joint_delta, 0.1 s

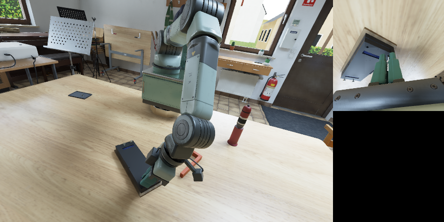R joints -33 67 -11 76 -20 47 119, 536 137 56, 9 -42 -90, 97 24 -2, 8. Camera 804 250 458, -84 -25 -49, -35 93 12

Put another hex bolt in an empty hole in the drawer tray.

R501500500501500500499492
